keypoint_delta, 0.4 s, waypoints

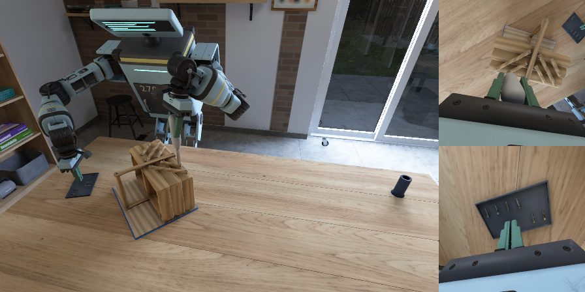R -613 675 791, 0 100 0, 9 0 -100, 2. L -155 391 696, -20 97 -16, -61 0 80, 33. Base. Camera 1468, 0 54 84, 100 0 0

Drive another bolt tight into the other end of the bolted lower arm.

R500500500500500503500500494 L500491499520500475480500528 B500500500
